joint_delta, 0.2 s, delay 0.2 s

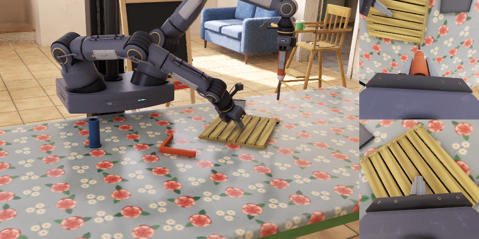R joints -37 94 14 41 12 41 105, 444 376 791, -15 63 -76, 97 23 0, 0. L joints 24 27 -24 67 -4 74 4, 417 572 1013, -1 1 -100, -73 68 1, 34. Torso joints 507. Base. Camera 1851 -559 1446, -84 40 -36, 42 91 2

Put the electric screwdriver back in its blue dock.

R500504498498498501501500 L496495500479498527500466 B500500500
